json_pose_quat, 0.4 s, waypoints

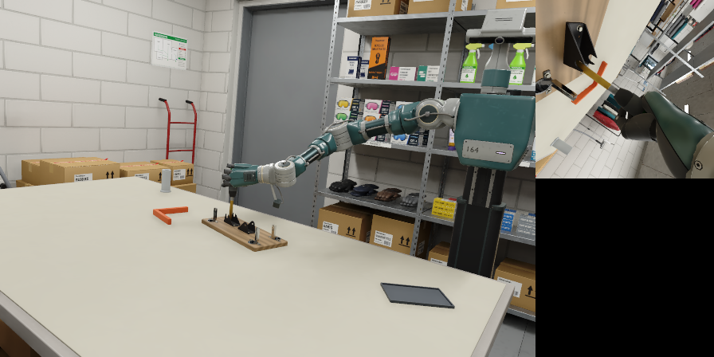R 438 -729 156, -18 -98 -11, 98 -17 -9, 0, tips 35 65 102, 20 39 66, 6 38 66, -9 35 60, -23 34 57. Base. Camera 1482 225 420, -79 -58 -18, -60 79 9
{"arm": {"position": [0.438, -0.729, 0.156], "rotation": [0.402, 0.550, 0.504, -0.530], "gripper": 0.000, "thumb": [0.035, 0.065, 0.102], "index": [0.020, 0.039, 0.066], "middle": [0.006, 0.038, 0.066], "ring": [-0.009, 0.035, 0.060], "little": [-0.023, 0.034, 0.057]}, "base": [0.000, 0.000, 0.000]}

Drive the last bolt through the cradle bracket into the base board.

{"arm": {"position": [0.438, -0.727, 0.151], "rotation": [0.405, 0.549, 0.501, -0.533], "thumb": [0.034, 0.065, 0.102], "index": [0.020, 0.047, 0.057], "middle": [0.005, 0.045, 0.059], "ring": [-0.011, 0.044, 0.057], "little": [-0.022, 0.040, 0.051]}}
